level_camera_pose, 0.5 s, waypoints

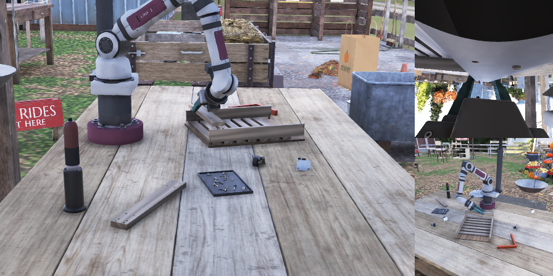R -9 396 1685, -26 50 83, -95 0 -30, 37. Camera 475, 1 28 96, 100 -2 0
R498599671474550583405500470037

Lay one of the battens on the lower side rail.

R498600671474550583405500470027
